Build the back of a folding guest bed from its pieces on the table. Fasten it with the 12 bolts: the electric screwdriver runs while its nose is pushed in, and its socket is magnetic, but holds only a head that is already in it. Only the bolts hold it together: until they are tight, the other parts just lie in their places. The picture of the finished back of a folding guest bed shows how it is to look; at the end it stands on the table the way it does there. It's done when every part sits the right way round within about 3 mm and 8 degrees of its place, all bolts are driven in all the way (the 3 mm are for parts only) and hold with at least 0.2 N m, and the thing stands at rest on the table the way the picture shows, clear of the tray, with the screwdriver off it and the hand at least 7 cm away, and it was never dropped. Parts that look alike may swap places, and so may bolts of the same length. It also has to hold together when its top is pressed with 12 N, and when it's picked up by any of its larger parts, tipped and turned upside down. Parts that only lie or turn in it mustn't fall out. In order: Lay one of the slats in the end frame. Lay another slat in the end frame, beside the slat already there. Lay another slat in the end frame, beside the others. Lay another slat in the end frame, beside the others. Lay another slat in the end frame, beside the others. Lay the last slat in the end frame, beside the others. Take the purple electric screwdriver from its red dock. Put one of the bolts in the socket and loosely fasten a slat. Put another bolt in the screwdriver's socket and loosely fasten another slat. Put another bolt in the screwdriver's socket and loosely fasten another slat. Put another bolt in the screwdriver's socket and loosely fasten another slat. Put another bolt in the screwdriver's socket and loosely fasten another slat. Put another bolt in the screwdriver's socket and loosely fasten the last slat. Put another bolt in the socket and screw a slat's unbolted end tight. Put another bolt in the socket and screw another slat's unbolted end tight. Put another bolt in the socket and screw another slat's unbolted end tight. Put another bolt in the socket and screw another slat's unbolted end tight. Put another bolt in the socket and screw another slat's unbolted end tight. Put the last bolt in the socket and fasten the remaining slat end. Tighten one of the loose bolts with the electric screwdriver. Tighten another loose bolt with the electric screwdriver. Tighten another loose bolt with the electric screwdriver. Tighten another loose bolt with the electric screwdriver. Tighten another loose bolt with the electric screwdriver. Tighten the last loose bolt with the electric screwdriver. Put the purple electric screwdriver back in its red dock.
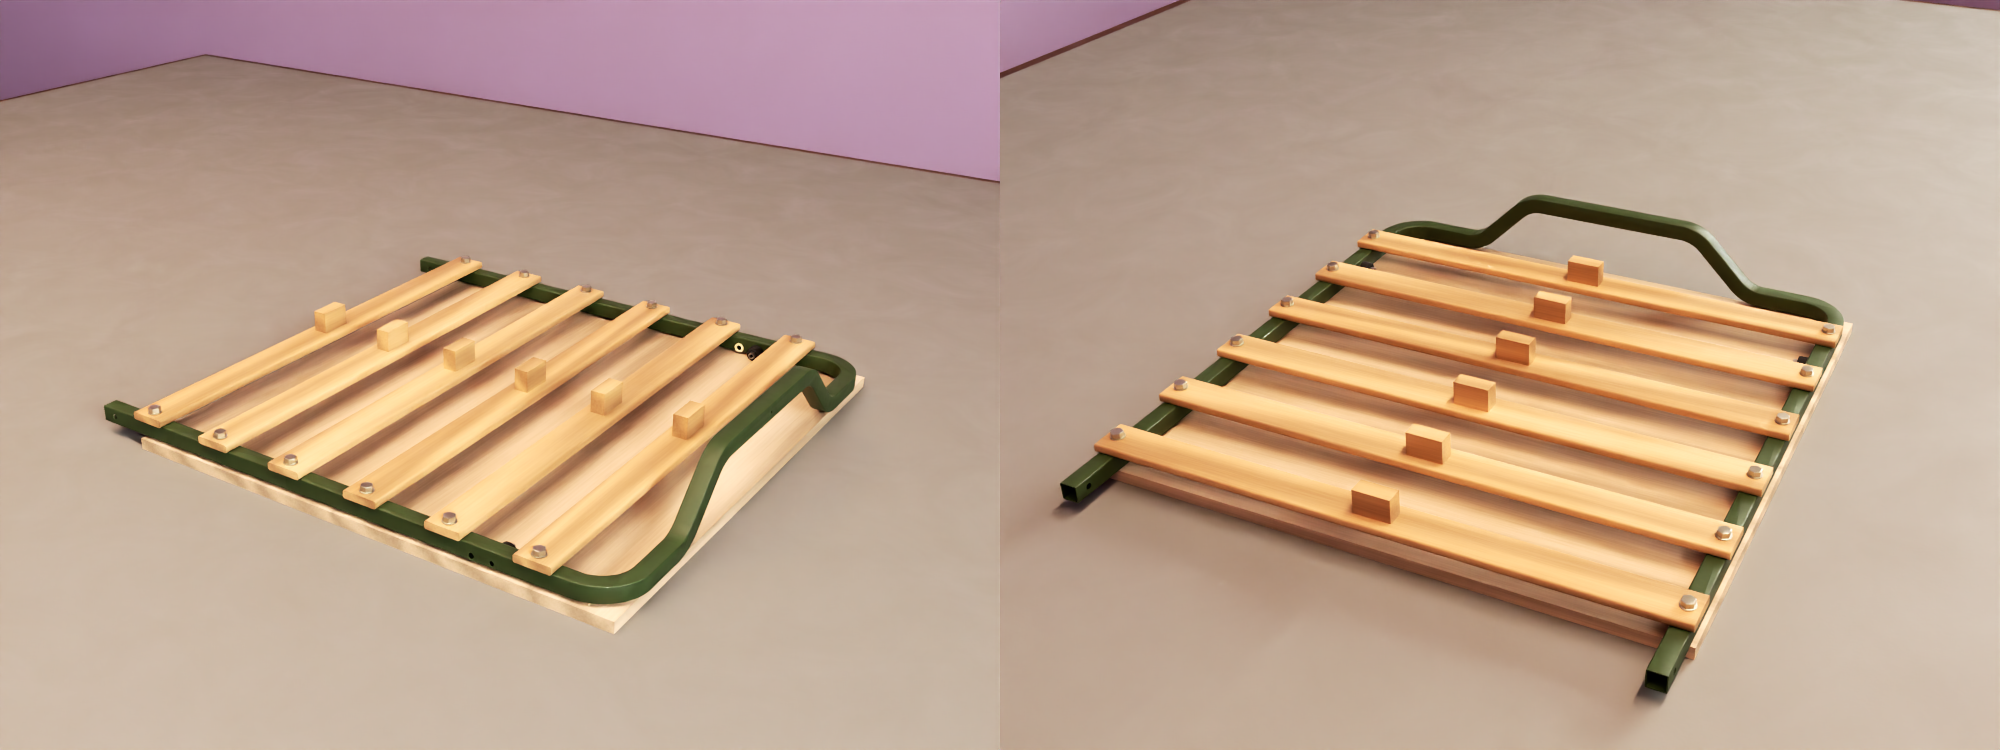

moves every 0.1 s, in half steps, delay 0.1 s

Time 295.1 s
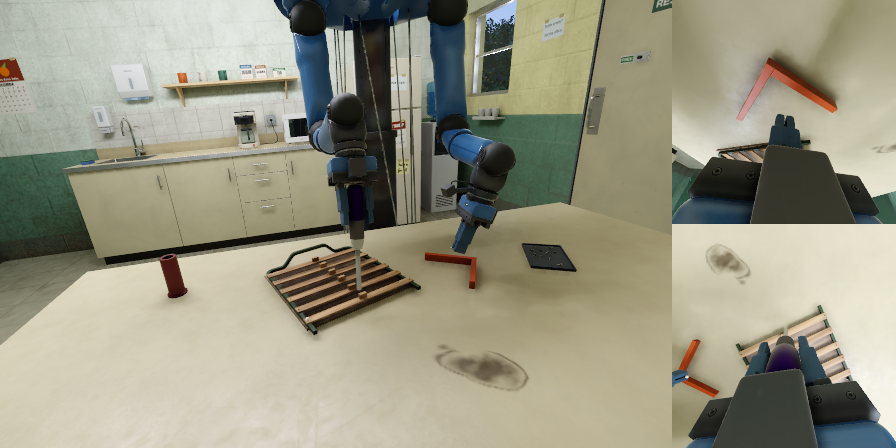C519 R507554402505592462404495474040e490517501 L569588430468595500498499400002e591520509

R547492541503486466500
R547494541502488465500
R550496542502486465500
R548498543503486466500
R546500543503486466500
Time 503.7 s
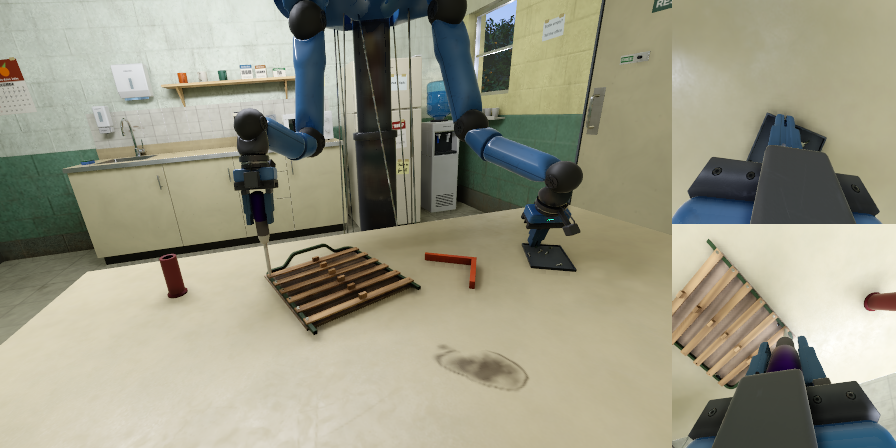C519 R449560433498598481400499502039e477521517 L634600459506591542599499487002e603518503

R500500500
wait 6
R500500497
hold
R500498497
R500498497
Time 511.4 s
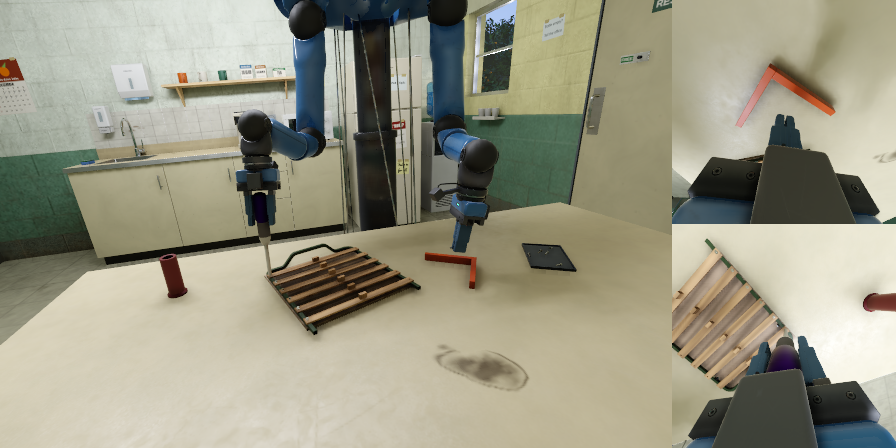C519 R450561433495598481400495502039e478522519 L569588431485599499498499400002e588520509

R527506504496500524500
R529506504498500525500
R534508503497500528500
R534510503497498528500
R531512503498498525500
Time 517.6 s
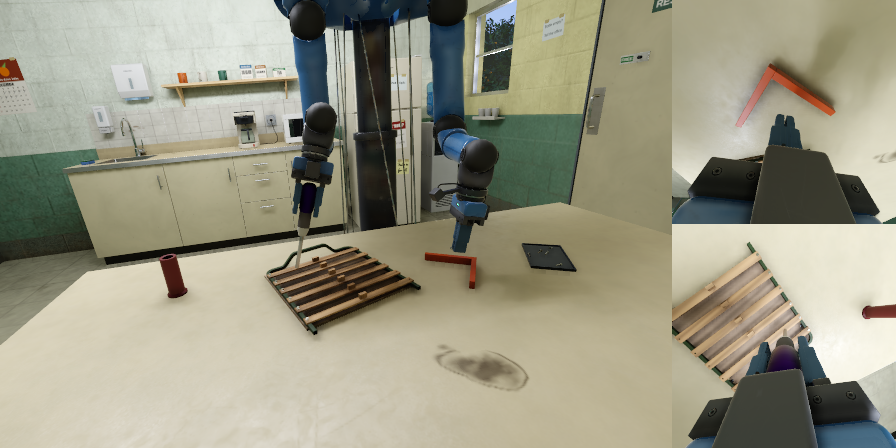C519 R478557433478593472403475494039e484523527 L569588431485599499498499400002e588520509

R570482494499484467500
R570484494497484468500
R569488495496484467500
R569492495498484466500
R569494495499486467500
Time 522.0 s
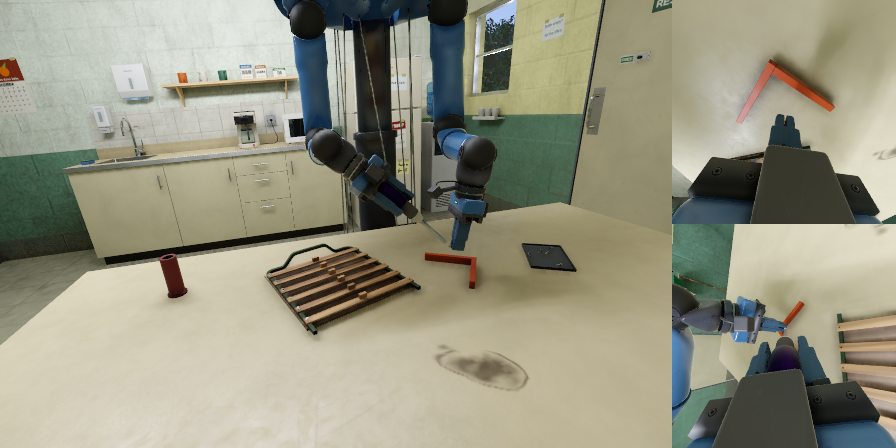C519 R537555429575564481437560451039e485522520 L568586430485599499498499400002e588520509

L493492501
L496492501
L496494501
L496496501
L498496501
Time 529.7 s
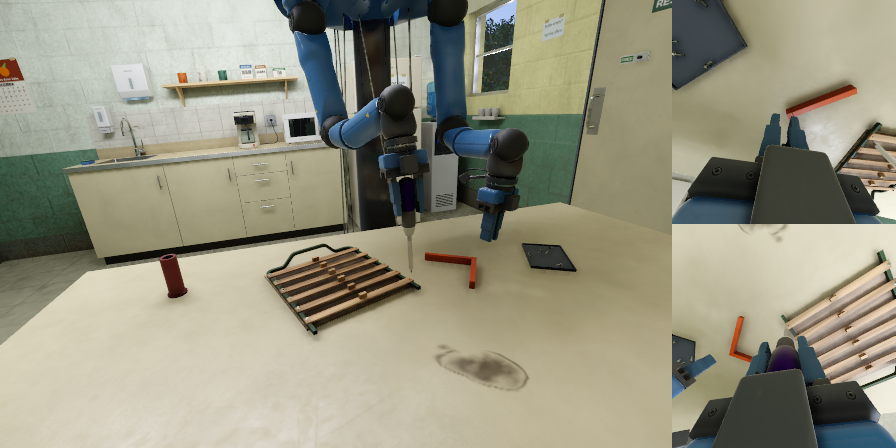C519 R536556415505598482401503487039e500514498 L591584436490599503414493450014e592521513

L531500506497536500505
L531502506496536498500
L529504507496536498500
L528506508496538498500
L529508507497538500500
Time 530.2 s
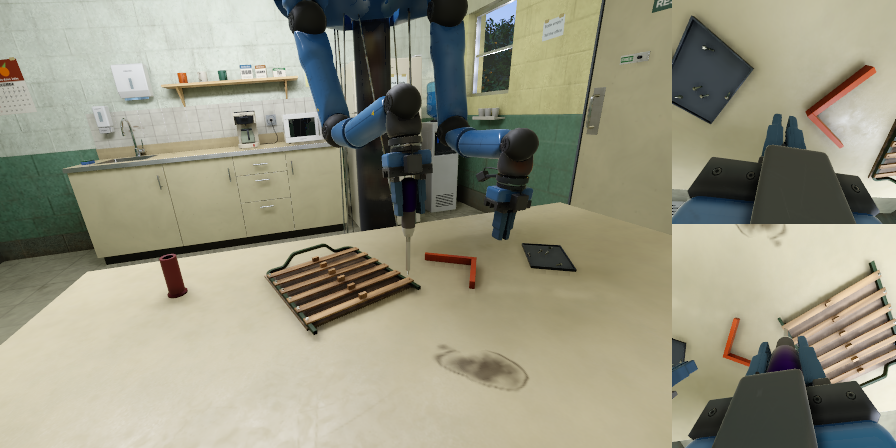C519 R535555414502598481401499485039e501513497 L599584438492600503402493483009e594522515

L531508506497536500500
L529508504496536498500
L526510507496536498500
L529510507496536498500
L530510509496536498500
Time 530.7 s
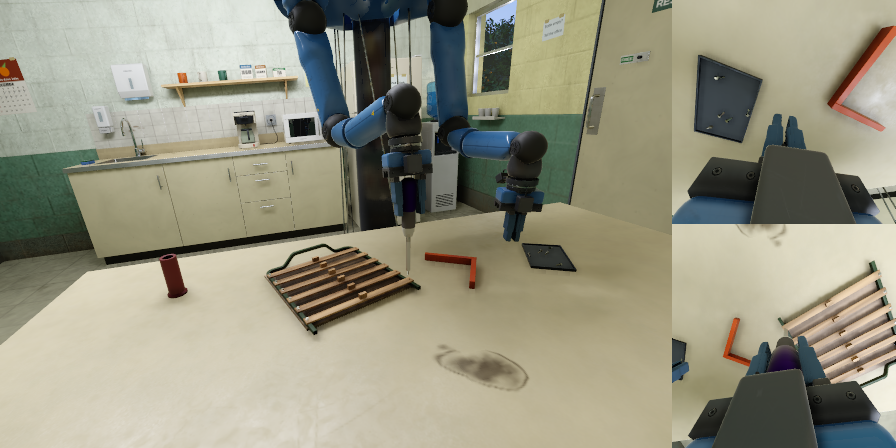C519 R536555414502598481401499485039e501513497 L607587439494600502402494519009e595522516

L529510507496536498500
L528512506497538500500
R500498500 L529512507497538500500
L529510507496536498500
L529510507496536498500
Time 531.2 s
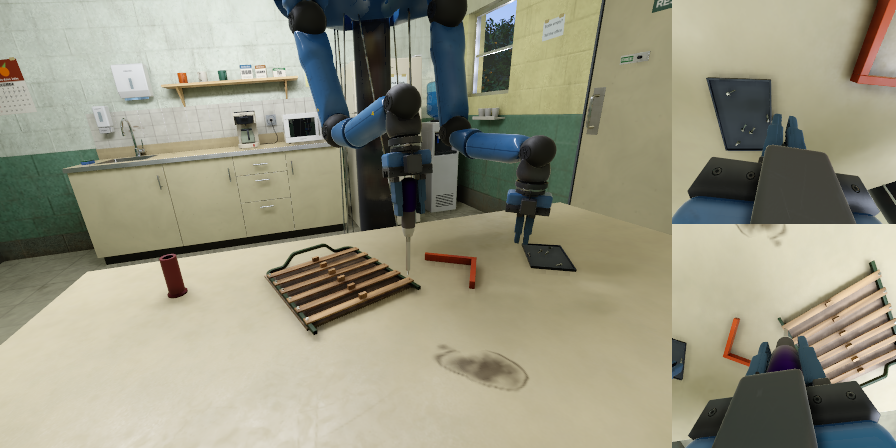C519 R536556414502598481401499485039e501513497 L615590441495600501415495552009e596522517

L529512507496536498500
L528512506496536498500
L526510507497536500500
L525508505497534500500
L521506503496528498500
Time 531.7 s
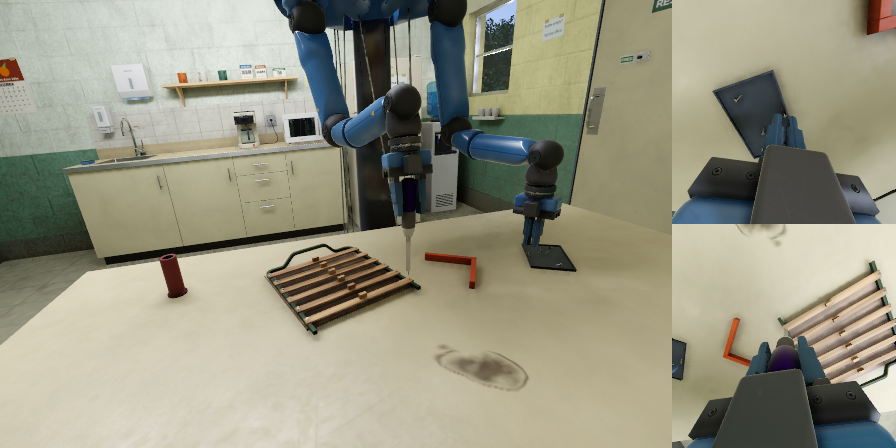C519 R535556414502598481401499485039e501513497 L623594443497600499438498578009e597522517

L515506503497520500500
L511504504499512498500
L506502501499506498500
hold
hold
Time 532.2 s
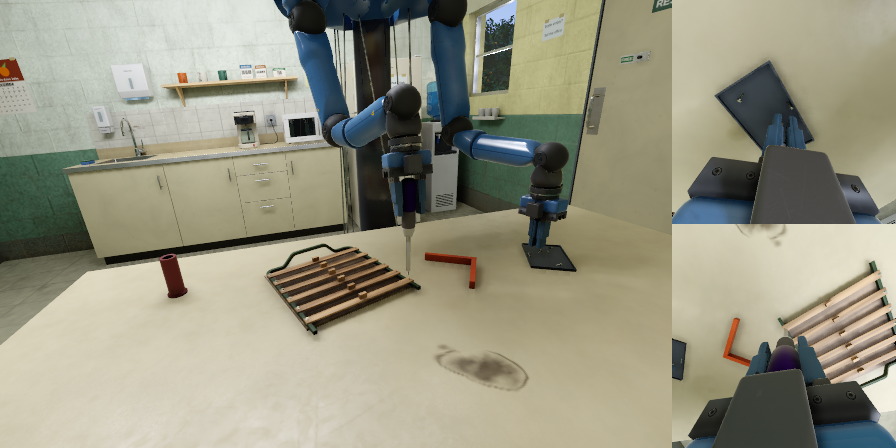C519 R536556414502598481401499485039e501513497 L627595444497600498452501588009e598522518

hold
hold
hold
hold
hold
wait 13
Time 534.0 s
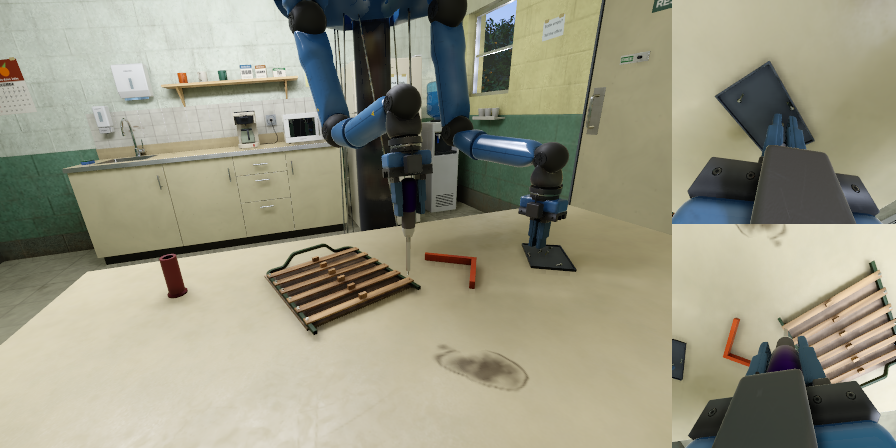C519 R536556414502598481401499485039e501513497 L627595444497600498452501588009e598522517

hold
hold
hold
hold
hold
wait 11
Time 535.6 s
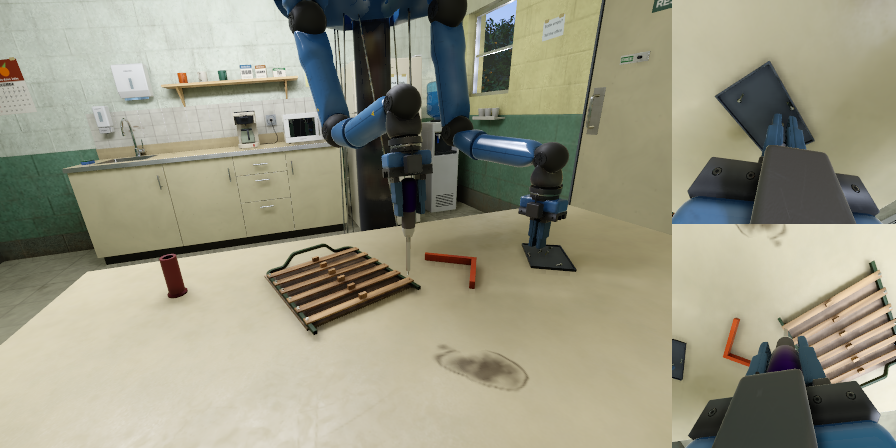C519 R535556414502598481401499485039e501513497 L627595444497600498452501588009e598522517

hold
hold
hold
hold
hold
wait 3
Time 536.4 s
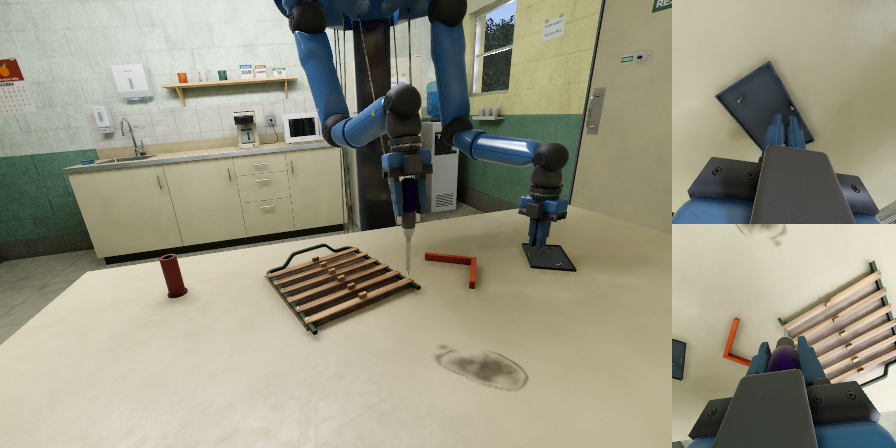C519 R535556414502598481401499485039e501513497 L627595444497600498452501588009e598522517

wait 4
R503500500 L503504503
R506504501 L506518508
R507506502 L509526508
R504508502 L505524503
R501506502 L501516502
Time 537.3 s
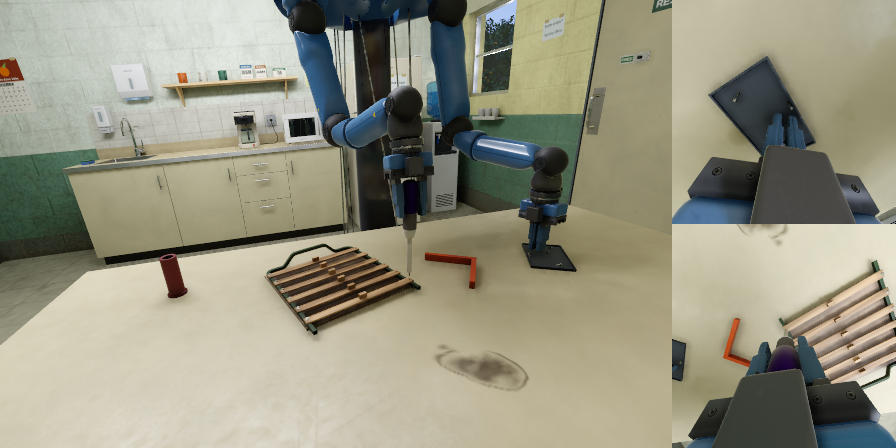C519 R536557414502598481401499485039e501513497 L628599445497600498452501588009e598522517

R500504500 L498506501500500500500
R498502501 L498500501500500500491
R498500501
R500500500
R501500502
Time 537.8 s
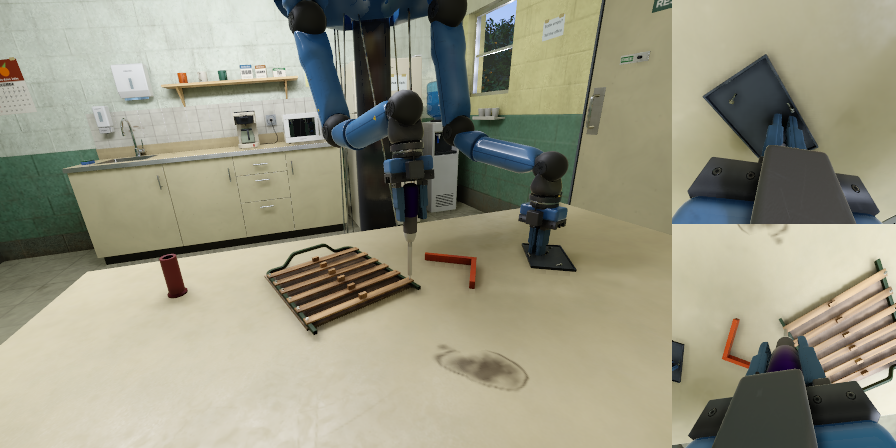C519 R536559414502598481401499485039e501513497 L628601445497600498452501588009e598522517

R501500502
hold
R498502501
hold
R500504500
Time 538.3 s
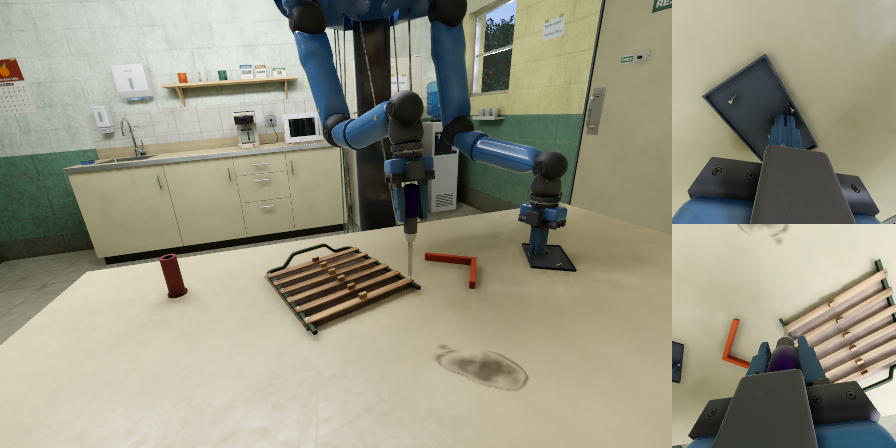C519 R537559414502598481401499485039e501513497 L628601445497600498452501588002e598522517

R500504500
hold
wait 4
R500500500
R500498500
R500498503
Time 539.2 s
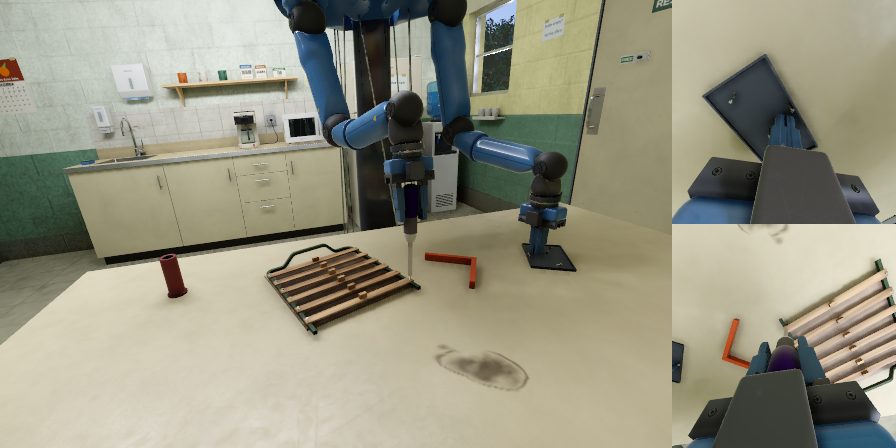C519 R537559414502598481401499485039e501513497 L628601445497600498452501588002e598522517

hold
hold
hold
R498500501
hold
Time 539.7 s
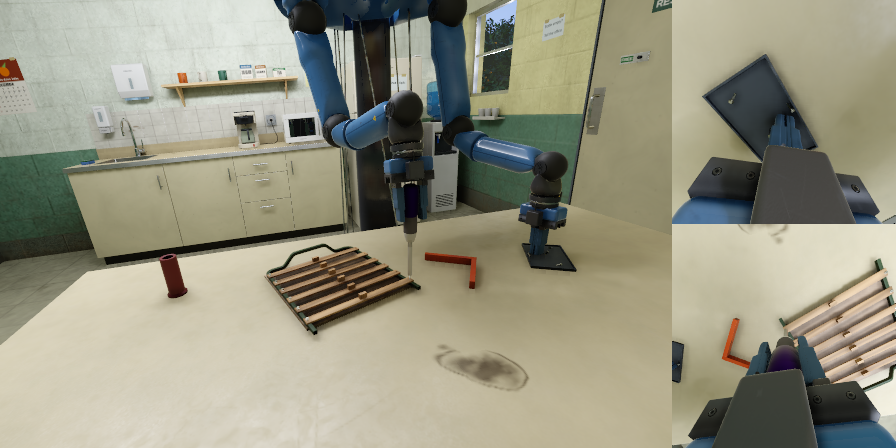C519 R537559414502598481401499485039e501513497 L628601445497600498452501588002e598522517

R500502500
hold
hold
hold
hold
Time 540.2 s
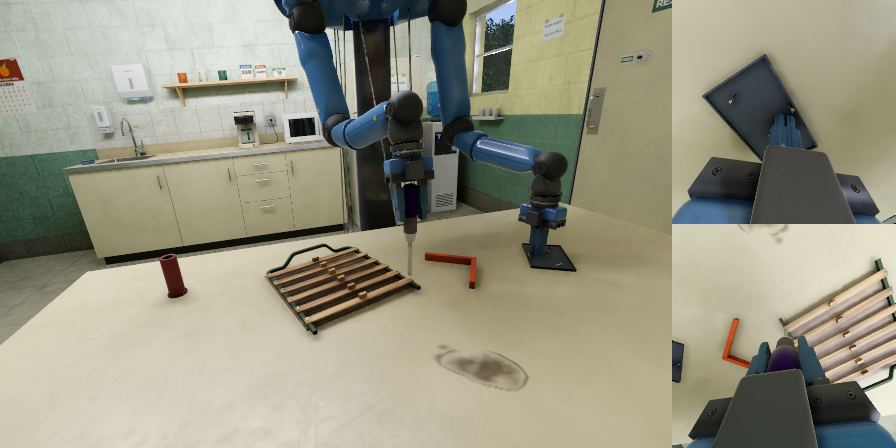C519 R537559414502598481401499485039e501513497 L628601445497600498452501588002e598522517

hold
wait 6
R498500501
hold
R496498498
R497500497
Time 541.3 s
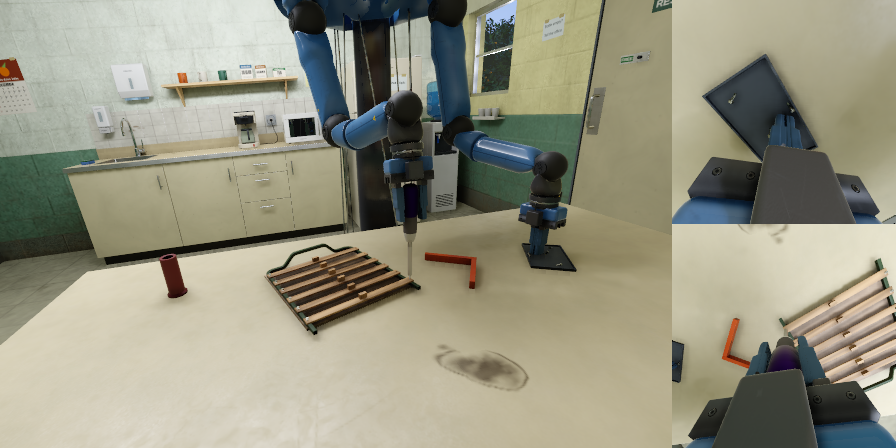C519 R536559414502598481401499485039e501513498 L628601445497600498452501588002e598522517

R504498499
R504496502498500501500
R500496503
R497496503
R500496497
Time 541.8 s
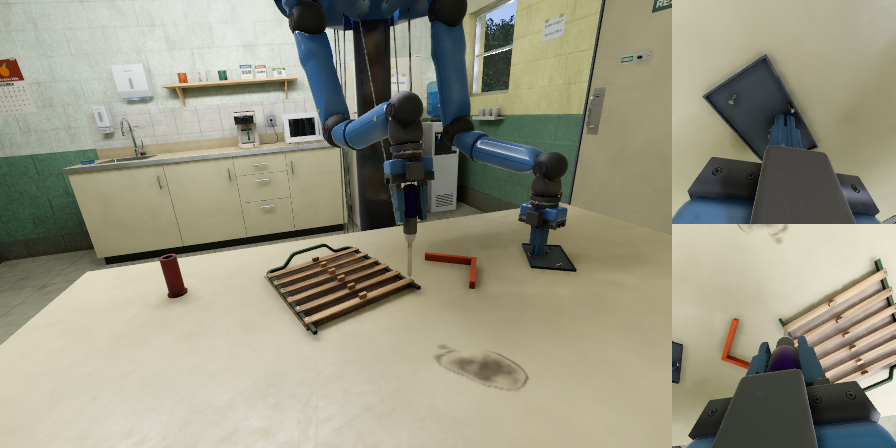C519 R536559414502598481401499485039e501513498 L628601445497600498452501588002e598522517

hold
R501498502
R499498506
R497498500
hold
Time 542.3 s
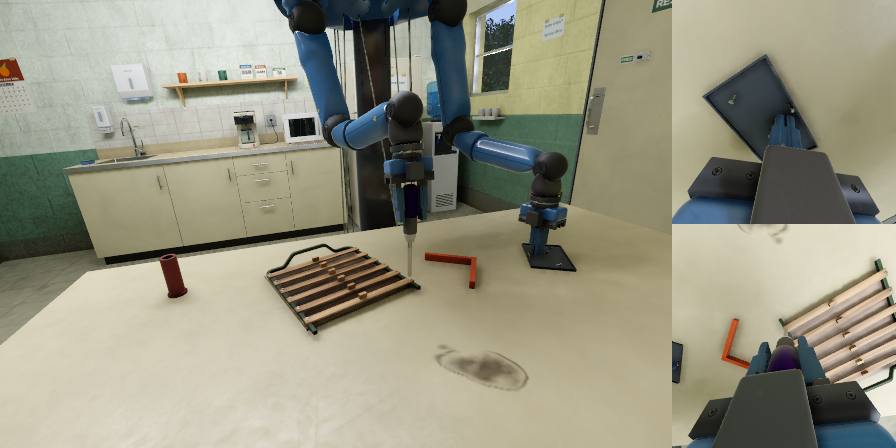C519 R536559414502598481401499485039e501513498 L628601445497600498452501588002e598522517

R503498500
R504500505
R498498504
R496496501
R500496497
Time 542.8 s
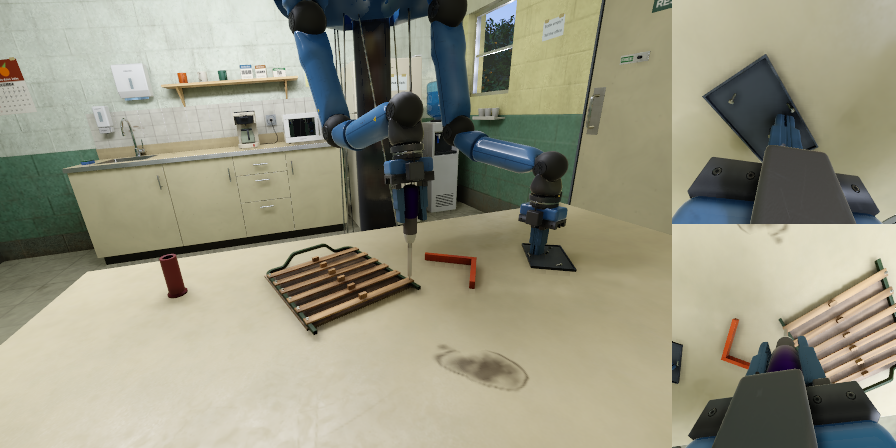C519 R536559414502598481401499485039e501513498 L628601445497600498452501588002e598522517

hold
hold
R500498503
hold
hold
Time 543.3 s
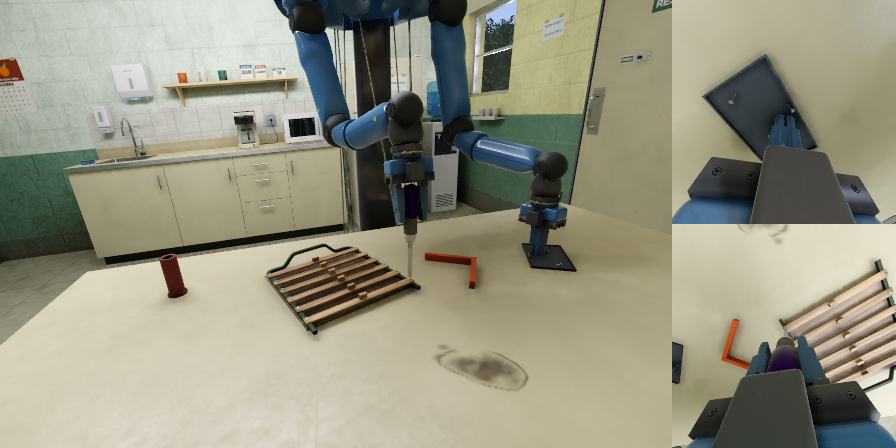C519 R537559414502598481401499485039e501513497 L628601445497600498452501588002e598522517

hold
hold
hold
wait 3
R498500501
R500502500
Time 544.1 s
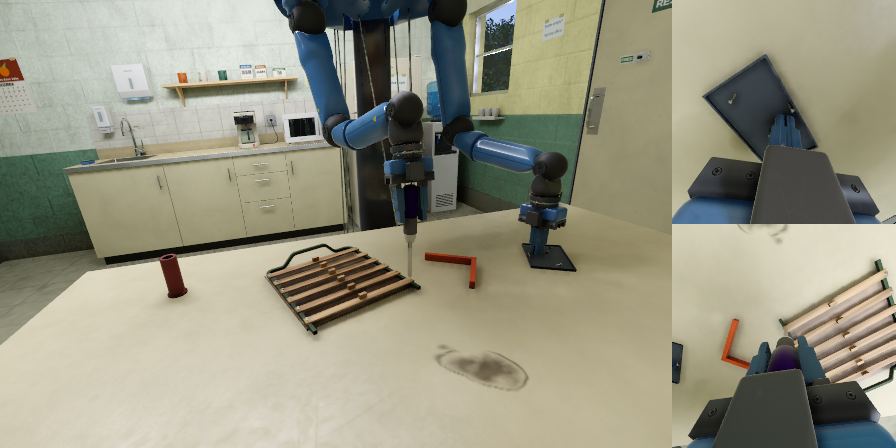C519 R536559414502598481401499485039e501513497 L628601445497600498452501588002e598522517

R500504500
R500502500
R501502502
hold
hold
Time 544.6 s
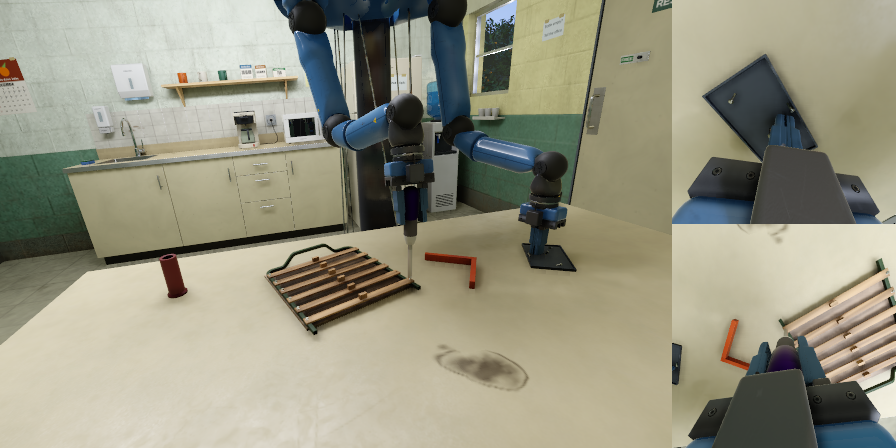C519 R537560414501598481401498485039e501513497 L628601445497600498452501588002e598522517

hold
hold
hold
hold
hold
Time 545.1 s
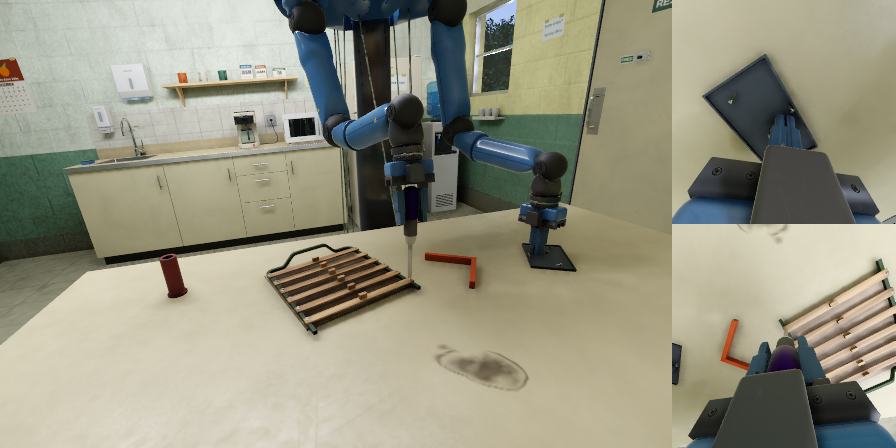C519 R537560414501598481401498485039e501513498 L628601445497600498452501588002e598522517

hold
R498500501
hold
R498500504
R499500506
R499500506
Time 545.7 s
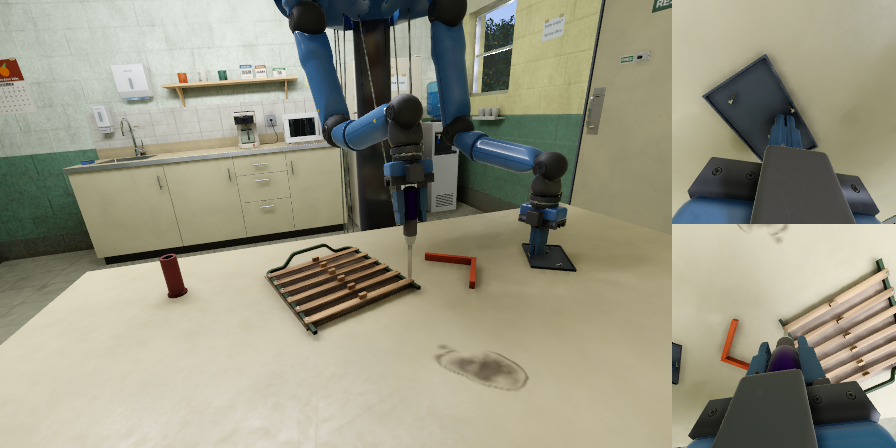C519 R536560414502598481401499485039e501514498 L628601445497600498452501588002e598522517

hold
hold
hold
R502500499
R500500497
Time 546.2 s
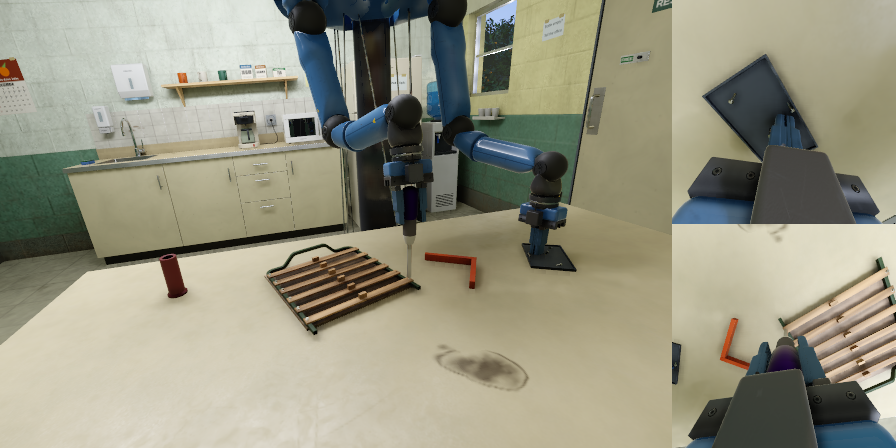C519 R536560415502598480401498485039e501514499 L628601445497600498452501588002e598522517

hold
hold
hold
hold
hold
hold
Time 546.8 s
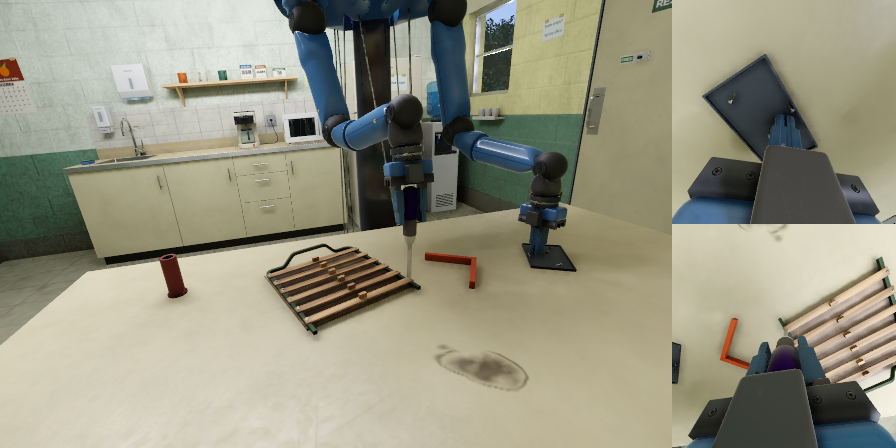C519 R536560415501598481401499485039e501514498 L628601445497600498452501588002e598522517

hold
hold
hold
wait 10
L500494500
R500504500 L497476500501496502500
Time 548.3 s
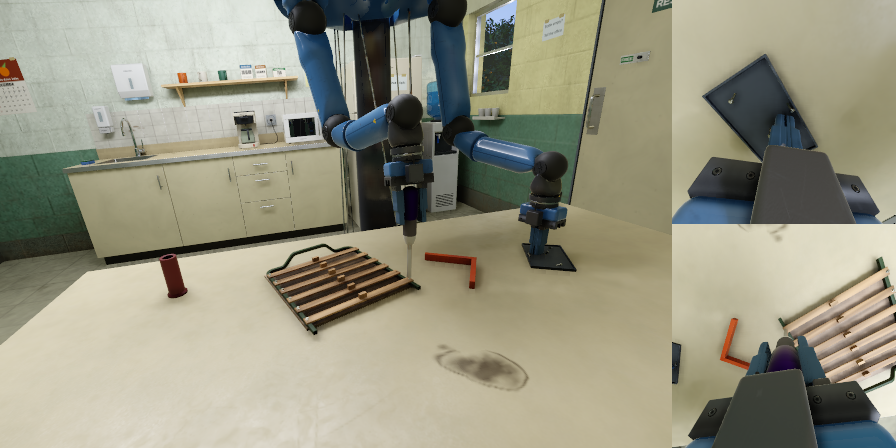C519 R536560415501598481401499485039e501514498 L628601445497600498452501588002e598522517

R500506500 L493466498503490500500
R500508500 L485474497507480502500
R500510500 L476486496510470502500
R500510500 L472490494511466501500
R499512498 L471490496513464503500
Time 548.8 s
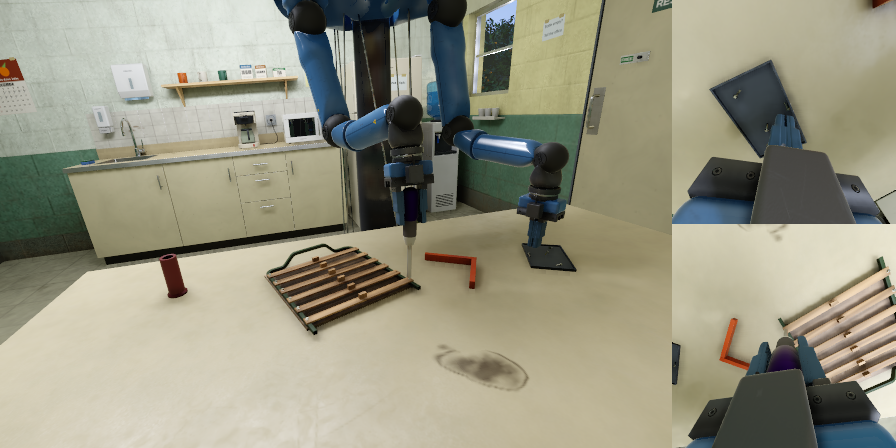C519 R536561415501598481401498485039e501514498 L625595445496600501439496579002e598522516

L471488496511464504500
R499512498 L471488496511464504500
L471488493511464504500
R499514498 L471490493513466503500
L471490493513466503500
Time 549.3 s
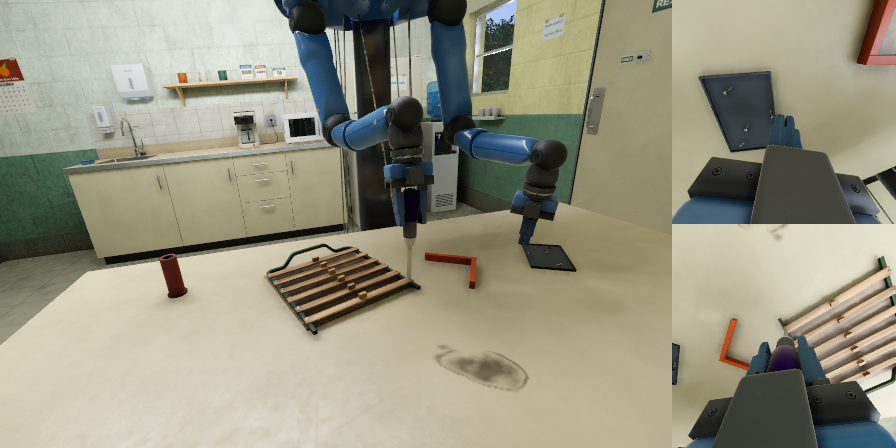C519 R536562415501598481401498485039e501513497 L617592443491599509416487553002e598521512

R497514500 L470488491511464504500
L471488493510464502500
R498516501 L471490496511464501500
L469490494511464504500
L470490491511466504500
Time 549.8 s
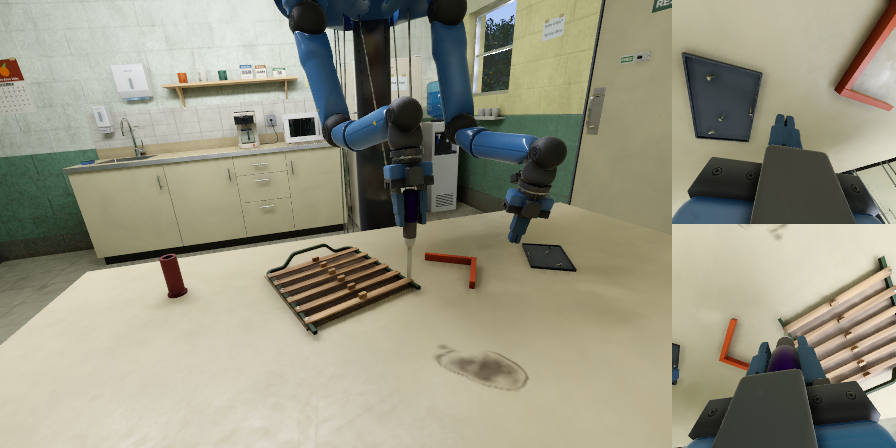C519 R536562415502598481401499485039e501513498 L609589442484598515404481521002e598520509

R499514498 L470492491511466504500
L470494491513464503500
L470494491513464503500
L470494491511464504500
L470496491510464502500
